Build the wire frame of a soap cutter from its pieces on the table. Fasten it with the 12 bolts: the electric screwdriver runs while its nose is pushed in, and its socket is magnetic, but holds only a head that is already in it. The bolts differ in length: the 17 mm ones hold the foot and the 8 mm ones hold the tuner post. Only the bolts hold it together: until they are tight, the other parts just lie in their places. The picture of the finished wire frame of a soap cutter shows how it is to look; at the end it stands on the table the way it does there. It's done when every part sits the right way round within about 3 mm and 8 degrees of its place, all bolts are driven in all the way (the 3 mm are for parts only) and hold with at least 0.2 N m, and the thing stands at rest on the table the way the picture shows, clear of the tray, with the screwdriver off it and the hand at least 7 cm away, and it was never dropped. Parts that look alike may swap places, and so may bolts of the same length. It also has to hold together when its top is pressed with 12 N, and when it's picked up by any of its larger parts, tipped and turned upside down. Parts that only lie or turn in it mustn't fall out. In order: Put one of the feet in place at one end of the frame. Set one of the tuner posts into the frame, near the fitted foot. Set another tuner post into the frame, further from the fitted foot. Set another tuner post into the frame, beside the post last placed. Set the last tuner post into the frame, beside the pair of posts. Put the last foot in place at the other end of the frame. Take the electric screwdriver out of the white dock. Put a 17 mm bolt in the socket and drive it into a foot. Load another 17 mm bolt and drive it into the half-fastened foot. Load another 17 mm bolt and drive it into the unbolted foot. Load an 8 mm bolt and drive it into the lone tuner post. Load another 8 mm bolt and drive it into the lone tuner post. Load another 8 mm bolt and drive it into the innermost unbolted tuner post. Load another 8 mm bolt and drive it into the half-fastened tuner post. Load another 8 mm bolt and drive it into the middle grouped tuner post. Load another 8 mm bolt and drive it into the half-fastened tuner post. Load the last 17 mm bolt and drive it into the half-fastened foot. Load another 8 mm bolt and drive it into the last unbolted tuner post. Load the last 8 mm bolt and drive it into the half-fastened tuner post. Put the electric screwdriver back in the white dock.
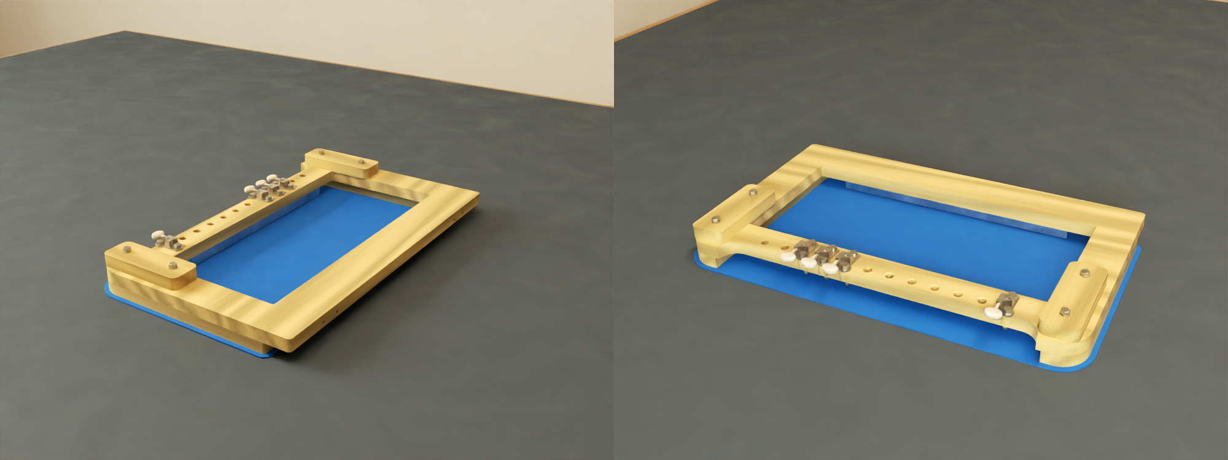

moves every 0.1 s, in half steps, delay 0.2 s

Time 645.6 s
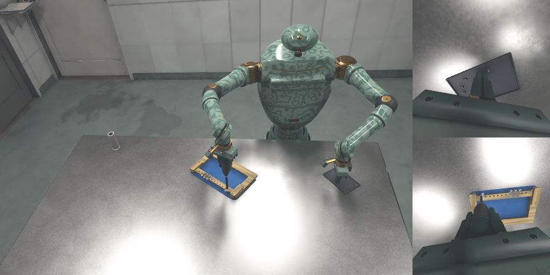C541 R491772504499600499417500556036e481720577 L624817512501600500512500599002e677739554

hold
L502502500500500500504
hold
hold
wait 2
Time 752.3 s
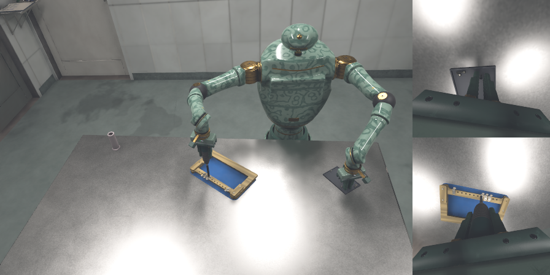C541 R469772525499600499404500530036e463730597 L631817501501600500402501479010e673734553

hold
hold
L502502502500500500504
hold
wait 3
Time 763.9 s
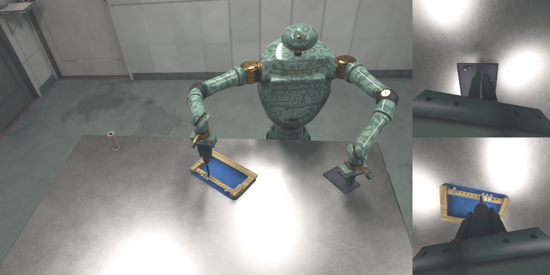C541 R469772525499600499404500530036e463730597 L633814503501600500404501470007e676731554

L500510502
L502506502
L502504500
hold
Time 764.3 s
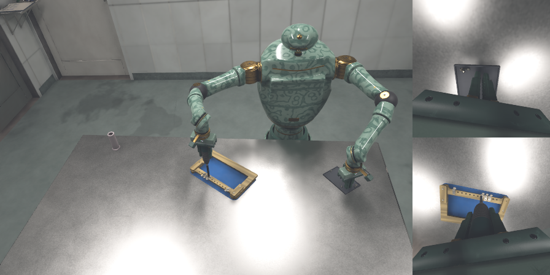C541 R469772525499600499404500530036e463730597 L632817503501600500405501469007e675733553

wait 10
L500502500500500500497
hold
hold
hold
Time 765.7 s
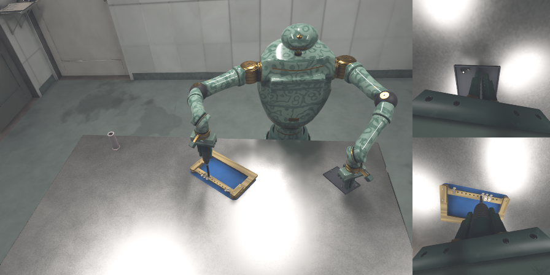C541 R469772525499600499404500530036e463730597 L633817503501600500405501469007e675734553

hold
L500502502500500500497
hold
hold
L502502502500500500504
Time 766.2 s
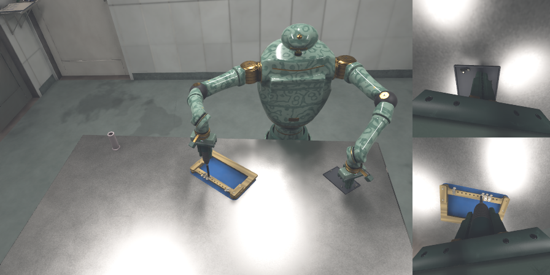C541 R469772525499600499404500530036e463730597 L633818503501600500405501469002e675734553

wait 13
L500500502
R502492500 L500496502
R502488500 L500490502
R500482502 L500484500
R504476503 L497478504500498502500
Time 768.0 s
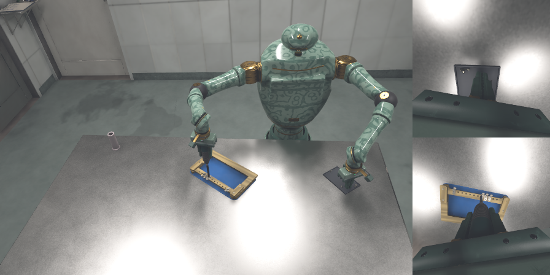C541 R469772525499600499404500530036e463729597 L632817503501600500405501469002e675734553

R510472504498500498500 L490472509502496502500
R523472508499500494500 L477470516503490505500
R538476515498502487500 L459472525507484509500
R559480522497502481500 L443474535510476512500
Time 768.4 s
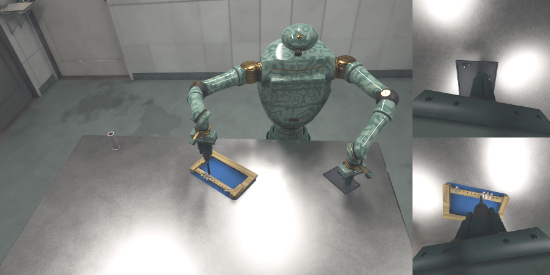C541 R470767525500600498404501530036e463728597 L631812504500600501406500466002e676731554

R582482528494502475500 L429476547514472515500
R598482535495502469500 L418476553515468517500
R606484542496504467500e485518530 L413478556517466517500
R608486543494504464500 L412478554519466517500e485508495
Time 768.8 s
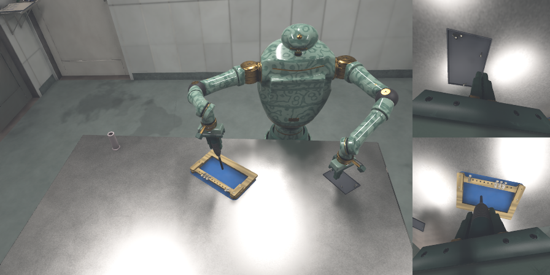C541 R485764530516599495406516531036e461729601 L617807512490599508414495449002e675730553

R611488541494504462500 L411480556522466516500
R608488543496502463500 L411480556522466516500
R608488545496502465500 L413480558524466516500
R600488541496504467500 L413478556524468514500
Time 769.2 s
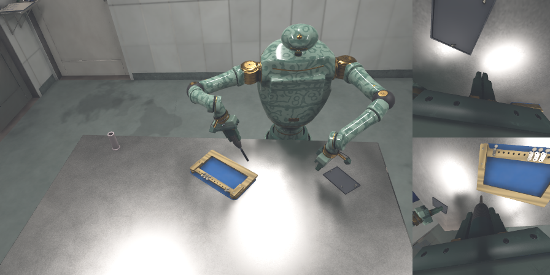C541 R511761540543590490416544532035e458735608 L596802525474595518433496426002e670732552

R591492536497502469500 L413478556524468512500
R577500525498502475500 L416478555526470513500
R560502516497502483500 L425482550525472510500
R543504509498500489500 L436484542521476508500
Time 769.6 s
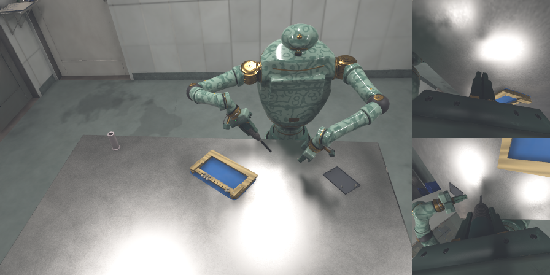C541 R529760547559579488427560532036e457738611 L579799535461589526450504413002e666736551

R528508505 L450486534517484507500
R514508500 L468490523511490506500
R506504501 L482494511506494503500
hold
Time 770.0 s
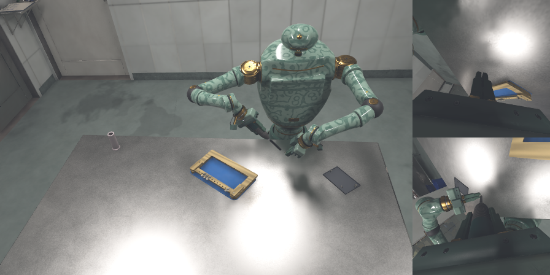C541 R537762548564576487431565532036e458741610 L566796543452582532464515408002e660740551

R502496502
hold
hold
hold
